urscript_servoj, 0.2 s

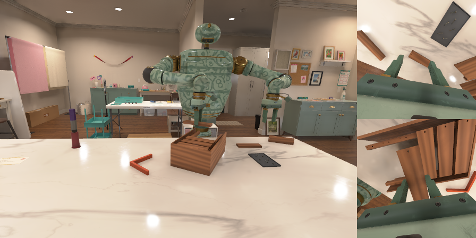R joints 77 27 -87 97 107 -105 41, 454 -98 192, 0 0 -100, 88 -47 0, 43. L joints 48 67 -57 118 104 -107 100, 379 331 187, 0 -1 -100, 34 -94 1, 64. Torso joints 390. Base. Camera 1372 -250 417, -97 5 -23, 5 100 2
servoj([1.3516, 0.4763, -1.5244, 1.6907, 1.8679, -1.8272, 0.7115]) # right
rq_move(156) # right
servoj([0.8304, 1.1668, -0.9872, 2.0606, 1.8146, -1.8667, 1.7503]) # left
rq_move(107) # left
set_torso([0.390])
set_base([0.000, 0.000, 0.0000])

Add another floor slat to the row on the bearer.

servoj([1.3497, 0.4807, -1.5222, 1.6915, 1.8664, -1.8246, 0.7067]) # right
rq_move(179) # right
servoj([0.8341, 1.1618, -0.9896, 2.0604, 1.8162, -1.8737, 1.7576]) # left
set_base([-0.003, 0.009, 0.0490])
